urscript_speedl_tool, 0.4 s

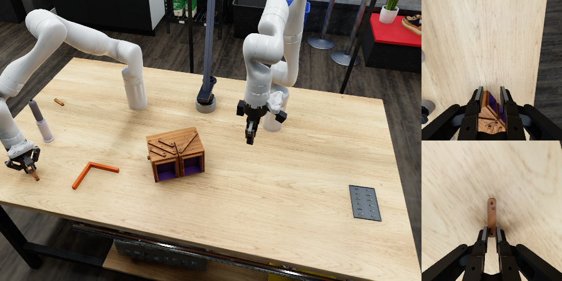R -707 1017 865, 0 100 0, -71 0 -70, 13. L 141 755 788, 0 100 0, -30 0 -95, 31. Camera 1046, 1 70 71, 100 -1 0

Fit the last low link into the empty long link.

speedl(in_tool([0.030, -0.027, -0.073, 0.06, 0.09, -0.02]), a=5) # right
rq_move(255) # right
speedl(in_tool([-0.067, 0.017, -0.002, -0.02, -0.47, -0.06]), a=5) # left
rq_move(152) # left
